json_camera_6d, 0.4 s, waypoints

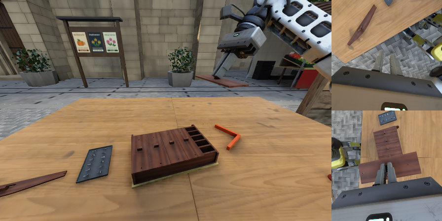R 166 -117 351, -51 82 26, -25 -43 87, 7. L -379 58 120, 0 90 44, 76 29 -59, 19. Base. Head -22 26. Camera 1137, 0 -90 -44
{"right": {"position": [0.166, -0.117, 0.351], "rotation": [-0.824, -0.374, -0.426, -0.255, -0.428, 0.867], "gripper": 0.007}, "left": {"position": [-0.379, 0.058, 0.120], "rotation": [0.655, -0.331, 0.679, 0.755, 0.286, -0.590], "gripper": 0.019}, "base": [0.000, 0.000, 0.000], "head": [-0.380, 0.459]}

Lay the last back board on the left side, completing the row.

{"right": {"position": [0.145, -0.119, 0.356], "rotation": [-0.815, -0.360, -0.455, -0.292, -0.422, 0.858], "gripper": 0.000}, "left": {"position": [-0.388, 0.066, 0.105], "rotation": [0.624, -0.343, 0.702, 0.782, 0.272, -0.561], "gripper": 0.019}, "base": [0.001, 0.000, -0.005], "head": [-0.378, 0.459]}
